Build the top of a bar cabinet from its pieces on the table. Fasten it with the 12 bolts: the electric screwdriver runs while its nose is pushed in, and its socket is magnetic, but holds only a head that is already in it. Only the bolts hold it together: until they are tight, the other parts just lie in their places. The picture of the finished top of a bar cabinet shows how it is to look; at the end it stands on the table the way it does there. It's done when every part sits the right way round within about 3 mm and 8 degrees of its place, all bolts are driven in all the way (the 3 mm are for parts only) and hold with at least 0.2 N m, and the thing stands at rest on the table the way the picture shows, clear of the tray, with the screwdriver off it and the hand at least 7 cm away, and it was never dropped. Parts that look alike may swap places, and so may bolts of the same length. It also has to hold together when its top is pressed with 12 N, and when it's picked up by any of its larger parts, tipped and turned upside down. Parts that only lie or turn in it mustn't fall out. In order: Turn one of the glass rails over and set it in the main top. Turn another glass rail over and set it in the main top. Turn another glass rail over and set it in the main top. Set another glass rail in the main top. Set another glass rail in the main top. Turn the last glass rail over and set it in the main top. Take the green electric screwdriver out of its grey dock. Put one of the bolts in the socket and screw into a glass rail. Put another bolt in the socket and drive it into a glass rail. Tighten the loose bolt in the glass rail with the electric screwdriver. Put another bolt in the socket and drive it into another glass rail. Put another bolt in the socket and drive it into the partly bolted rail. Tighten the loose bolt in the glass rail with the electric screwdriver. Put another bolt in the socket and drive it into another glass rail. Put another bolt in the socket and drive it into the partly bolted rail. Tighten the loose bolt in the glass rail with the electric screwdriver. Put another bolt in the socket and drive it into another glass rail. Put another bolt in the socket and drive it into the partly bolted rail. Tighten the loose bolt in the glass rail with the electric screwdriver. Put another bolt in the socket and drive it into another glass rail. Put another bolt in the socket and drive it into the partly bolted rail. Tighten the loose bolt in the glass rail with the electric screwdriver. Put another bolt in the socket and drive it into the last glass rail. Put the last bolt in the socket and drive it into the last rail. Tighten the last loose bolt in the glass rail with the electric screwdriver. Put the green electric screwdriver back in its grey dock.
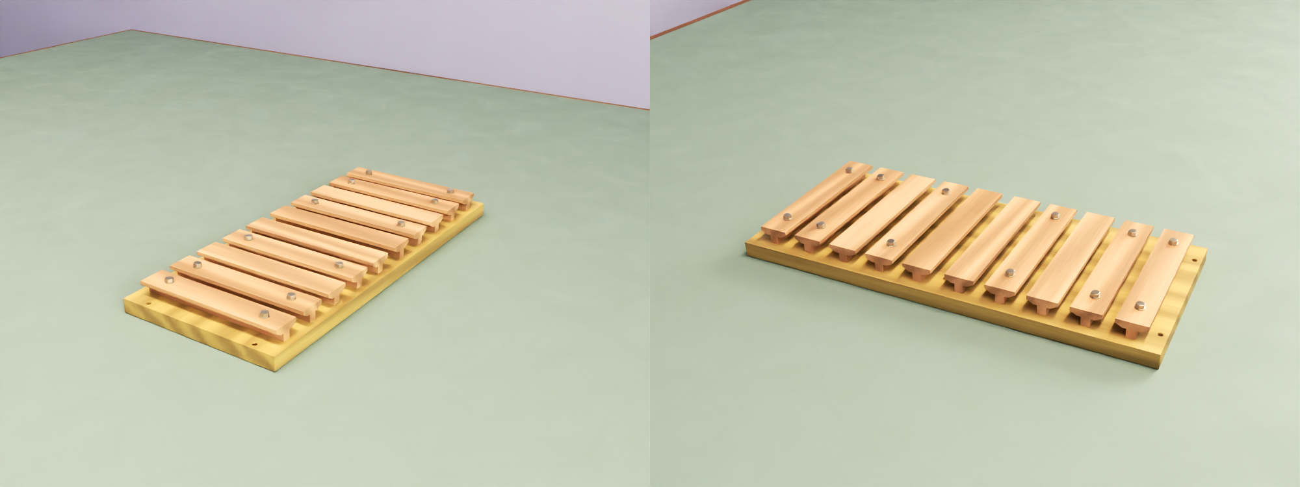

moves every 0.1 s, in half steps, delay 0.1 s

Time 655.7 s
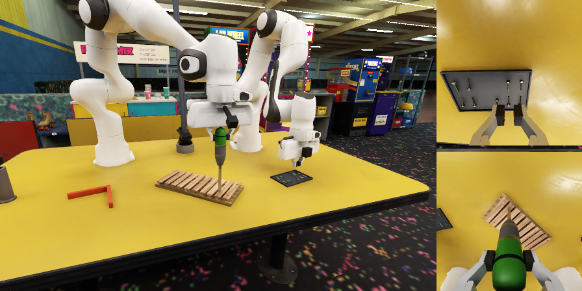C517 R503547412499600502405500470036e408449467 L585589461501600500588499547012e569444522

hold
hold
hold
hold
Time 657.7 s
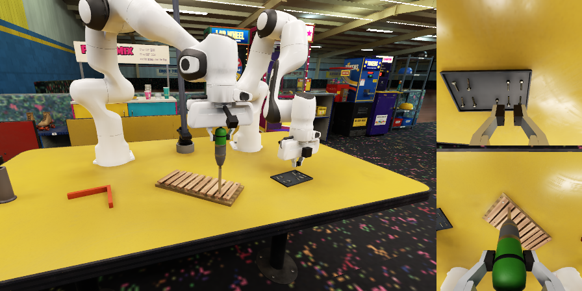C517 R503547413499600502405500470036e408449467 L585589461501600500588499547012e569444522

hold
R500500500 L498508499
R499502502 L497520501
R499506502 L497534503e527520475
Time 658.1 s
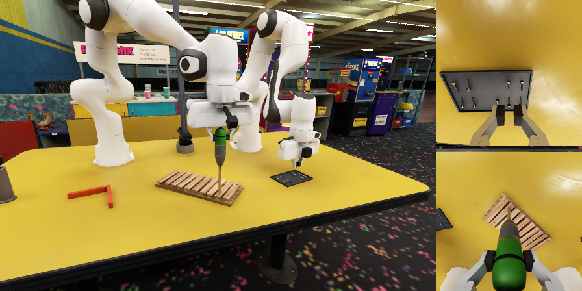C517 R503547413499600502405500470036e408448467 L585590462501600500588499547012e570445520

R499508502 L497542501
R500510500 L500538500
R500512500 L498528499
R500512500 L501514498
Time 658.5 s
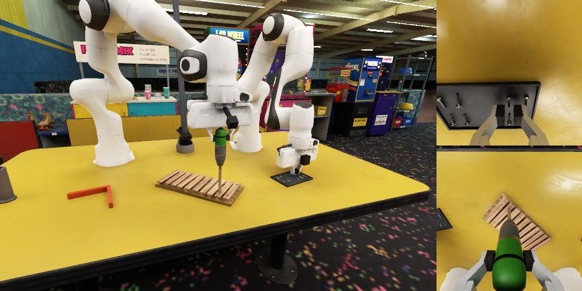C517 R503547413499600502405500470036e408449467 L584598462501600500588499547012e575450514

L498506499
hold
L499500502500500500495
L502500501
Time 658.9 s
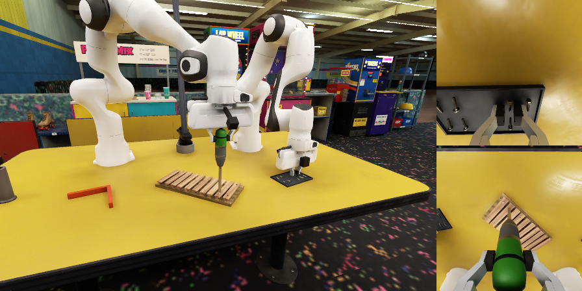C517 R503547413499600502405500470036e409449467 L584599462501600500588499547012e575451513

hold
hold
hold
hold
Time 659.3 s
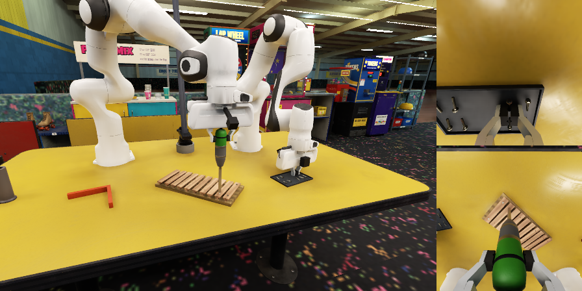C517 R503547413499600502405500470036e409449467 L584599462501600500588499547003e575451513

hold
R499510502
hold
hold
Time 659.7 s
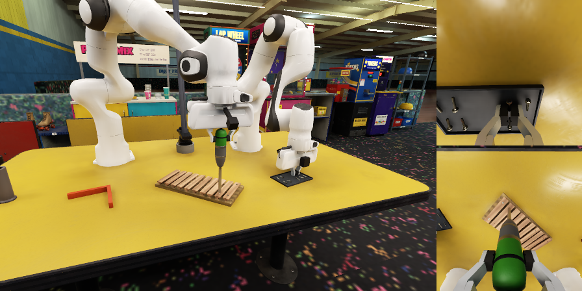C517 R503548413499600502405499470036e409449467 L584599462501600500588499547003e575451513

L498500499
hold
L497500501
L499500504
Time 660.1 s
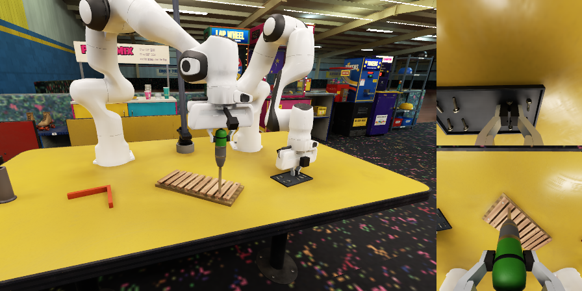C517 R503548413499600501405499470036e409449467 L584599462501600500588499547003e575451513

L496500505
L496500505
hold
hold
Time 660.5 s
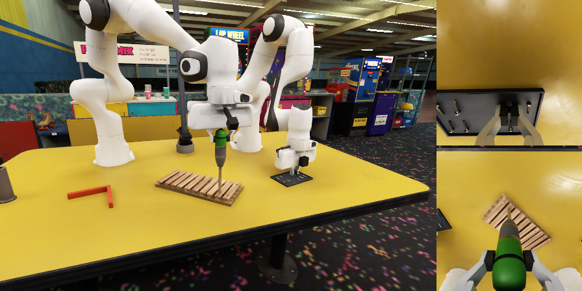C517 R503548413499600501405499470036e409449467 L583599463501600500588499547003e574450513

L500502500
hold
R497510501 L501500503
hold
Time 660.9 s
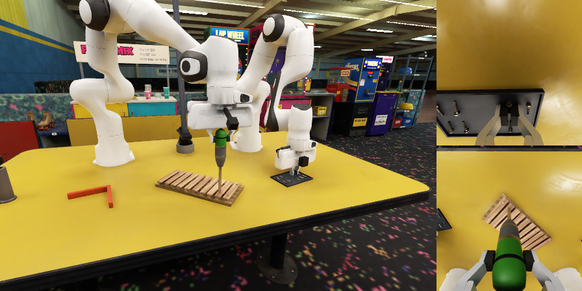C517 R503548413499600501405499470036e409449467 L583599463501600500588499547003e574451513

hold
hold
hold
hold
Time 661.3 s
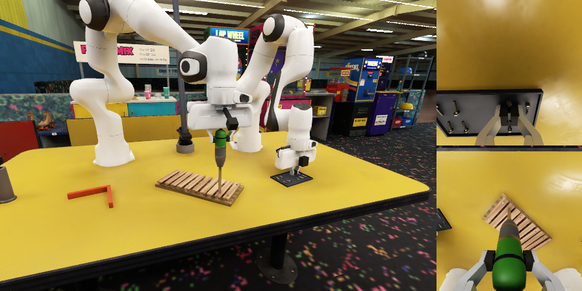C517 R503548413499600501405500470036e409449467 L584599463501600500588499547003e574450513

hold
hold
hold
R500510500
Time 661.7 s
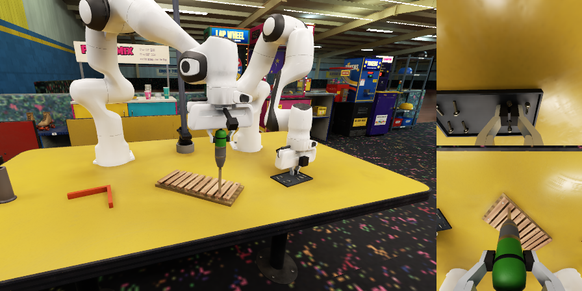C517 R503548413499600501405500470036e409449467 L584599463501600500588499547003e574450513

hold
hold
hold
hold
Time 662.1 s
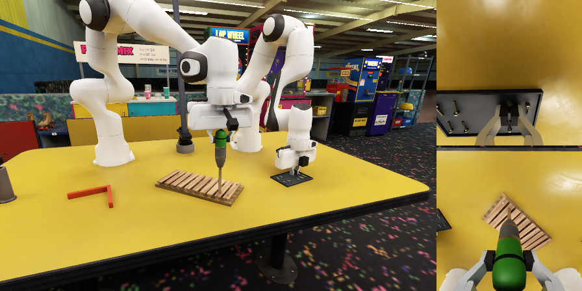C517 R503548413499600502405500470036e409449467 L584599463501600500588499547003e574450513

hold
hold
hold
R497506501
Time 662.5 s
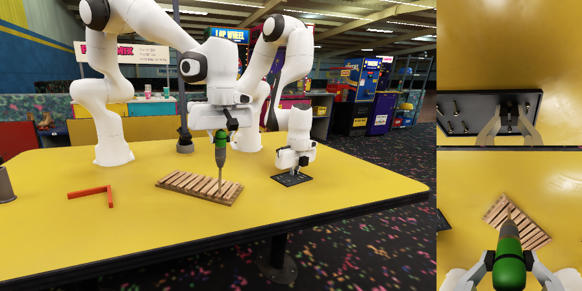C517 R503548413499600502405500470036e409449467 L584599463501600500588499547003e574450513

R499502504
R499500502
R499500502
R499500502
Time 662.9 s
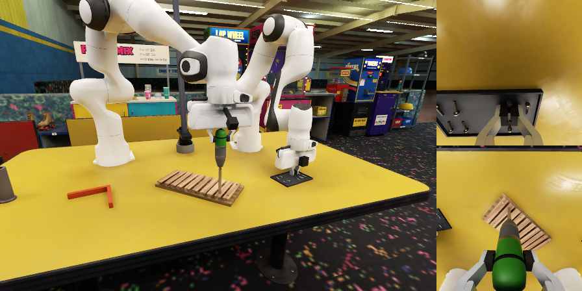C517 R503548413499600501405500470036e409449467 L584599463501600500588499547003e574450513

R499500502
hold
hold
hold
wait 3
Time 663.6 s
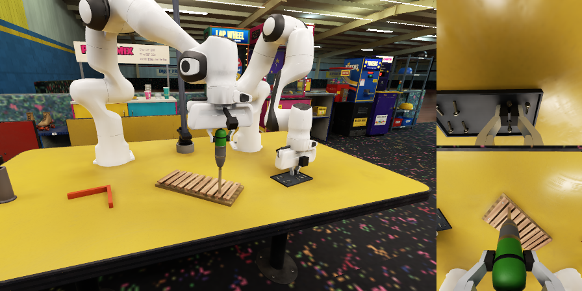C517 R503548413499600501405500470036e408449467 L584599463501600500588499547003e574450513

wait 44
R499500496504500499500 L500500500500500500495
R497500489507500498500e497506482
R496500480513500498500
R496502474518500497500
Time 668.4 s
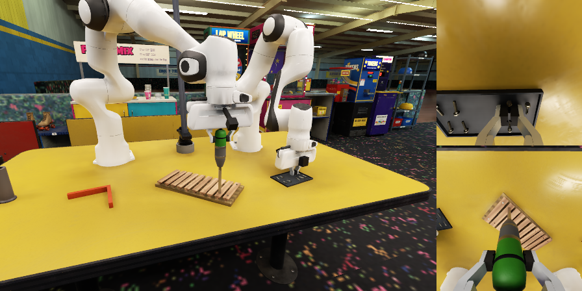C517 R503548411500600504405501470036e408450465 L584599463501600500588499547002e574450513

R494502467520500496500
R491506462523500494500
R488508457525500493500 L500494500
R489510455527500494500 L501480498
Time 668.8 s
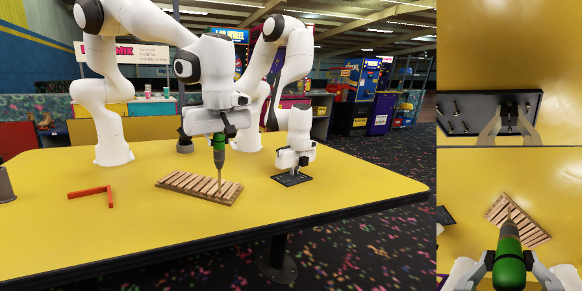C517 R502548405503598518405508470036e408453459 L584599463501600500588499547002e574450513

R490512457525500495500 L499454497
R488514459525502495500 L500424500502498501500
R489512461525502495500 L498404499503488503500
R491508462522500496500 L494400500507474504500
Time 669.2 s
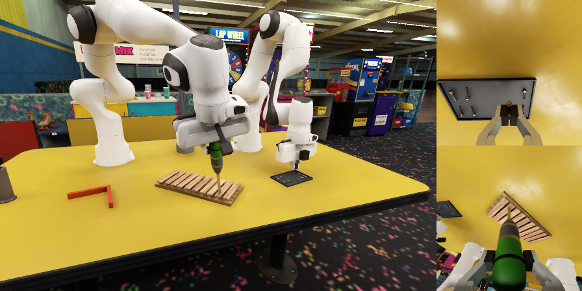C517 R499551395508591540406520474036e409463446 L584587463501600500587499549002e566441526

R498492474515500498500 L484406497511460505500
R506468494504500499500 L475410492512448508500
R518450516494500500500 L468412490511442512500
R531444537487498502500 L464414487510440514500
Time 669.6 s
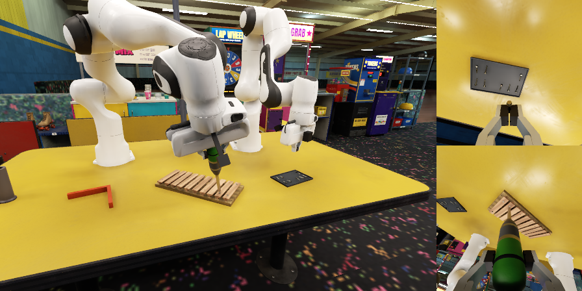C517 R499549391509587548406523476036e409467443 L581570462496600505571499570002e550436535

R538444552482498503500 L462418486509440518500
R544442555480498502500 L460422486509442519500
R545438558480498502500 L460428486509444524500
R546440562480498504500 L457440483508446530500
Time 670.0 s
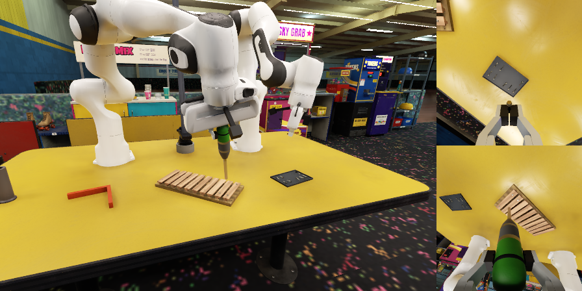C517 R507536402507593536406518472036e410457454 L572551459481598506530500595002e535436546

R545440564480500504500 L457456483506450535500
R542438561480500504500 L459470483503458537500
R539440556482500503500 L463484484499464537500
R542440555482500503500 L465492485496468539500
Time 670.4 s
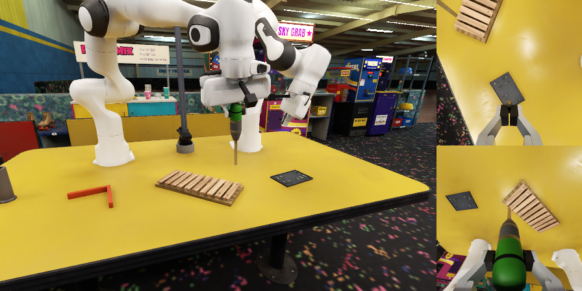C517 R515525414504597523405511470036e411453462 L564543456461592500499500600002e534436547

R544440555482500505500 L465502483495470544500
R542440559480500504500 L460514481490472551500
R543448564482500503500 L455532482487476557500
R546460569486500504500 L455550482484484560500
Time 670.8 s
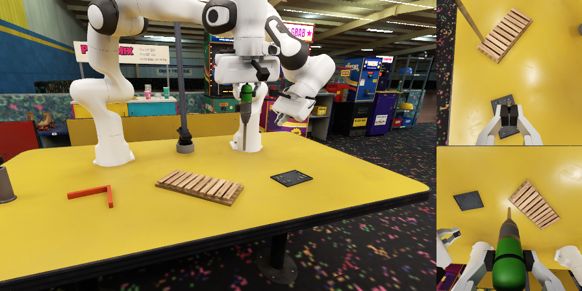C517 R524513425501600509405504469036e414451469 L556543453436575485478500597002e539435545

R548478569491500503500 L460568481483492562500
R548494567 L462578480483496562500
R540508554 L460578481484498560500e647568397
R522522530 L453570483486498552500
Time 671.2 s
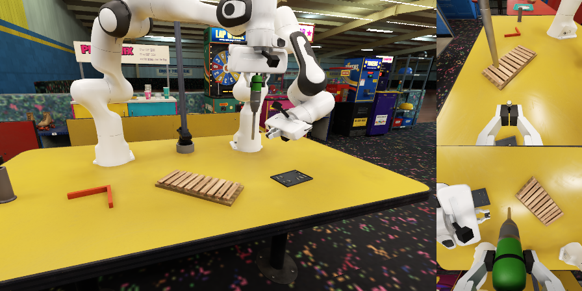C517 R534507440499600501405500469036e419453473 L547556448412540473471500596002e562440528

R510520509 L453550483488498538500
R502510501 L458526487494498519500
L471508491
hold
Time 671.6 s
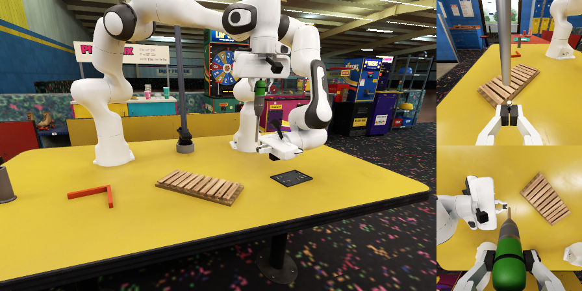C517 R537512444499600502405500469036e421454473 L538566445405511471470500596002e581453514

R500498500
hold
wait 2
L498500499
hold
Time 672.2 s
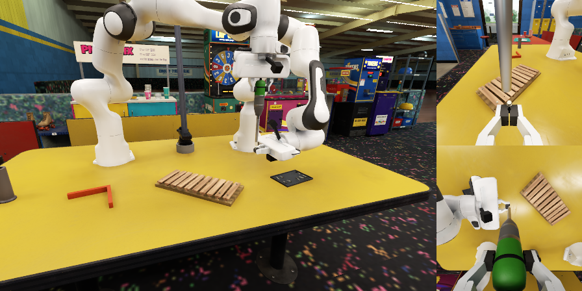C517 R537511444499600502405500469036e421454473 L536566445405512470470500595002e580453513

hold
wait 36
L500500500500500500505
hold
hold
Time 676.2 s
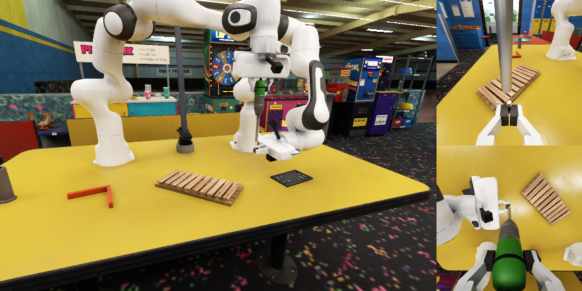C517 R537511444499600502405500469036e421454473 L536566445405512470470500595002e580453513

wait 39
R500500500
R498506499
R498514499
R498522499
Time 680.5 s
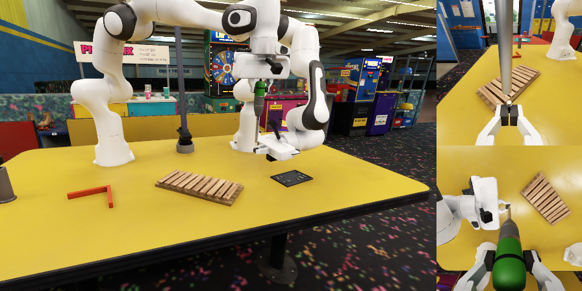C517 R537513444499600502405500469036e421454473 L536566445405512470470500595002e580453513

R497524501
R497518501
R499510502
hold
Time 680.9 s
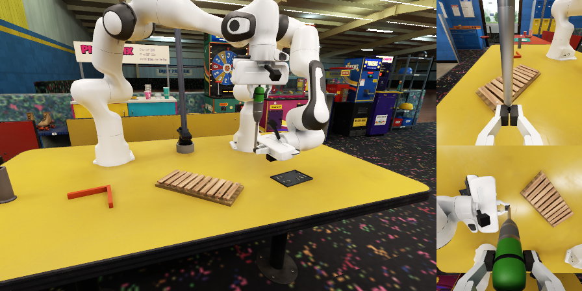C517 R537517444499600502405500469036e421454473 L536566445405512470470500595002e580453513

L500498500
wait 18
R500504500
R500506500
R499510502
R499512502 L500498500499500502500
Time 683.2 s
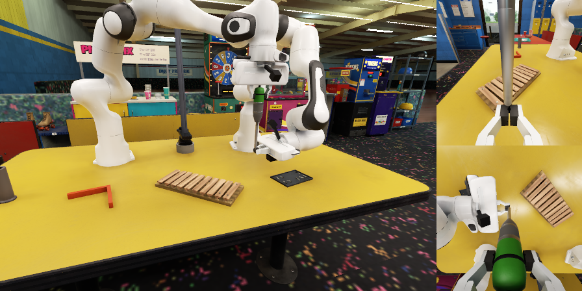C517 R537517444499600502405500469036e421454473 L536566445405512470470500595002e580453513

R500512500
hold
R498508499500502500500
hold
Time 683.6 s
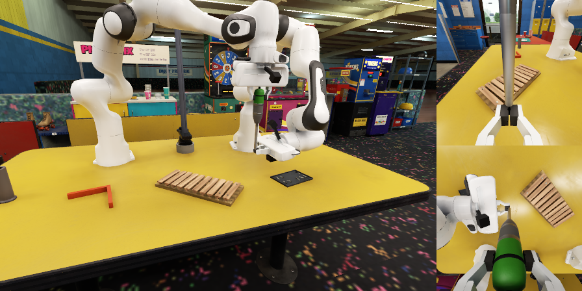C517 R537519444499600502405500469036e421454473 L536567445405511470470500595002e580453513

hold
hold
R500504500 L500496500500500500505
R500502500
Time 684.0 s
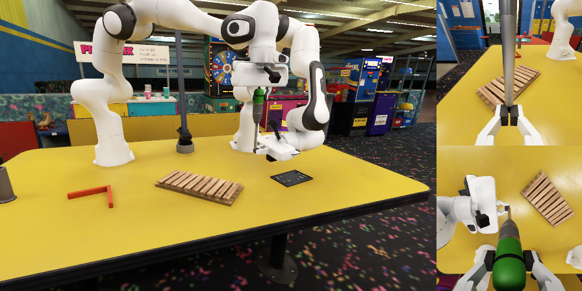C517 R537519444499600502405500470036e421454473 L536567445405511470470500595002e580453513

R500500500 L500498500
L500498500500500500490
R500502500
hold
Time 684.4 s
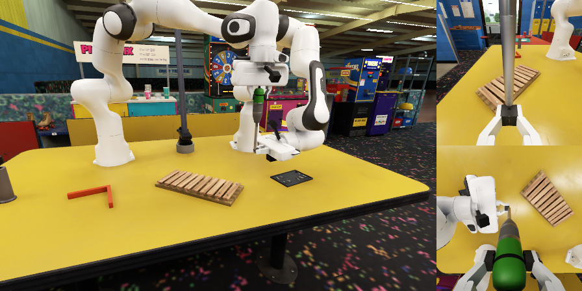C517 R537518444499600502405500470036e421454473 L536566445405512470470500595002e580453513

hold
hold
L500498500500500500505
hold
hold
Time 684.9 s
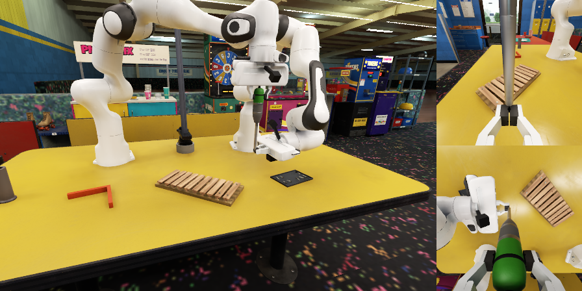C517 R537518444499600502405500470036e421454473 L536566445405512470470500595002e580453513

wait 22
L500500500500500500514
L500500500500500500509
hold
hold
hold
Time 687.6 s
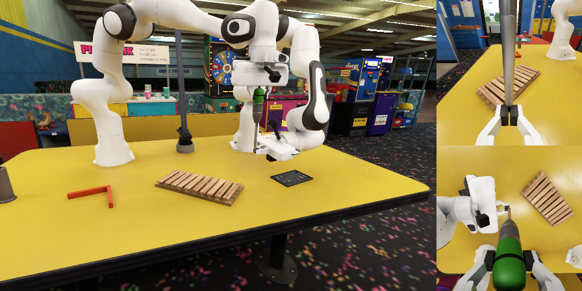C517 R537518444499600502405500470036e421454473 L536567445405512470470500595002e580453513

hold
L504498501
R502496501 L515498505
R500490500 L534502511501502498500
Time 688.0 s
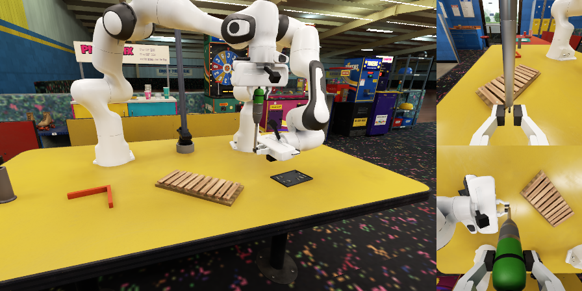C517 R537519444499600502405500470036e421454473 L537566445405512470470500595011e580453514

R499486502 L555506519502506494500
R498486499 L564510524505514485500
R495480496 L558514522507526471500
R486486490 L544518520506538460500
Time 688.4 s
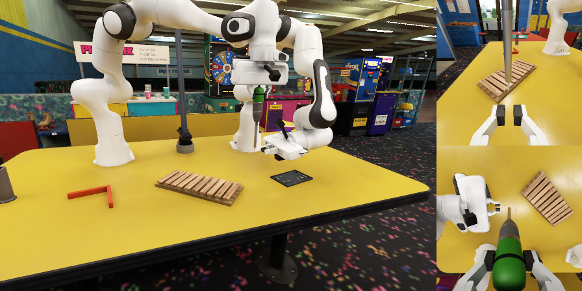C517 R536517444499600502405500470036e420454473 L548568449405520477477500597011e580452516

R467510477 L536520518505542456500
R449540468 L537520516502540454500
R438554464 L537518516498540453500
R437558468 L537516516495540455500
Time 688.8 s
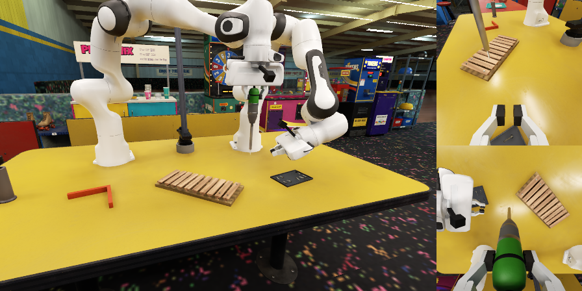C517 R529521439499600502405500470036e414449473 L557572453413549505505500600011e575449516

R437562468 L538516514491542453500
R440564471 L540518514489540455500
R451558476 L540518514486540456500
R467548484 L541520515482540457500
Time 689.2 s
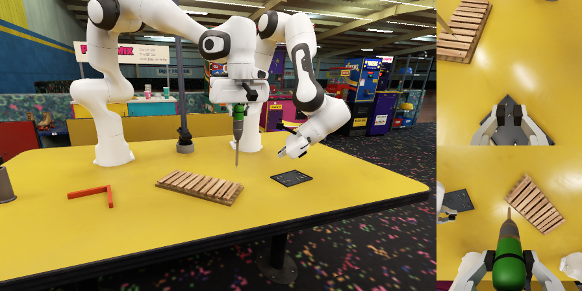C517 R516535433500600502405500470036e409446473 L565575456437574522534500594011e568446518

R484536491 L540518514479542458500
R494522498 L538516514477540459500
R497508501 L538514512473540460500
L540514512469540463500
